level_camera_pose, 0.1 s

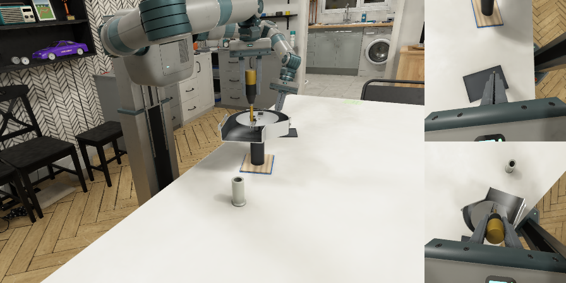R 112 258 949, 1 100 1, -99 0 10, 36. L 266 473 1273, -32 89 -34, -91 -19 36, 2. Base. Camera 563, -3 42 91, 100 8 0
R528565487501600501401500510036 L566618568468589466409481536002 B500500500

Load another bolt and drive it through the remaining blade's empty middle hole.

R528566487500600501401500510026 L564610564453573450416480550000
